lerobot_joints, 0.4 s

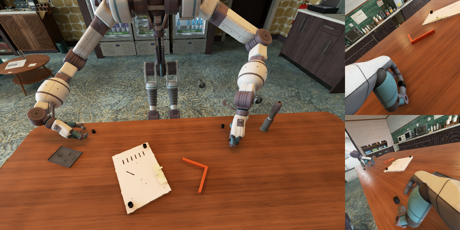R joints 10 49 -6 73 111 -78 -39, 468 -458 782, -38 64 -67, 86 52 0, 23, tips 24 28 133, 25 89 135, 9 54 93. L joints 28 63 -47 101 42 -36 27, 588 392 765, 0 0 -100, -97 25 0, 6, tips 24 -38 133, 27 -73 135, 9 -56 79. Torso joints 554. Base. Camera 1112 38 1487, -73 3 -68, 5 100 -2
{"right_j1.pos": 10.1, "right_j2.pos": 49.5, "right_j3.pos": -5.7, "right_j4.pos": 73.0, "right_j5.pos": 111.0, "right_j6.pos": -78.2, "right_j7.pos": -39.1, "right_grip.pos": 20, "right_thumb_x.pos": 24.2, "right_thumb_y.pos": 27.7, "right_thumb_z.pos": 133.1, "right_index_x.pos": 25.1, "right_index_y.pos": 88.7, "right_index_z.pos": 135.2, "right_middle_x.pos": 8.7, "right_middle_y.pos": 53.9, "right_middle_z.pos": 93.1, "left_j1.pos": 27.8, "left_j2.pos": 63.3, "left_j3.pos": -46.5, "left_j4.pos": 100.7, "left_j5.pos": 41.6, "left_j6.pos": -36.3, "left_j7.pos": 26.9, "left_grip.pos": 5, "left_thumb_x.pos": 24.3, "left_thumb_y.pos": -38.2, "left_thumb_z.pos": 133.2, "left_index_x.pos": 27.3, "left_index_y.pos": -73.4, "left_index_z.pos": 135.1, "left_middle_x.pos": 8.8, "left_middle_y.pos": -56.1, "left_middle_z.pos": 78.6, "t1.pos": 554.4, "forward.pos": 0.0, "left.pos": 0.0, "turn_left.pos": 0.0}

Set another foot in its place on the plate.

{"right_j1.pos": 10.2, "right_j2.pos": 49.5, "right_j3.pos": -5.8, "right_j4.pos": 72.9, "right_j5.pos": 110.9, "right_j6.pos": -78.3, "right_j7.pos": -39.1, "right_grip.pos": 20, "right_thumb_x.pos": 24.2, "right_thumb_y.pos": 27.5, "right_thumb_z.pos": 133.1, "right_index_x.pos": 25.1, "right_index_y.pos": 88.8, "right_index_z.pos": 135.2, "right_middle_x.pos": 8.7, "right_middle_y.pos": 54.0, "right_middle_z.pos": 93.2, "left_j1.pos": 30.4, "left_j2.pos": 65.6, "left_j3.pos": -44.9, "left_j4.pos": 106.1, "left_j5.pos": 44.1, "left_j6.pos": -41.9, "left_j7.pos": 27.9, "left_grip.pos": 0, "left_thumb_x.pos": 24.9, "left_thumb_y.pos": -43.3, "left_thumb_z.pos": 131.6, "left_index_x.pos": 28.0, "left_index_y.pos": -67.6, "left_index_z.pos": 132.3, "left_middle_x.pos": 8.8, "left_middle_y.pos": -56.2, "left_middle_z.pos": 78.7, "t1.pos": 554.6, "forward.pos": -0.1, "left.pos": 0.0, "turn_left.pos": 0.0}
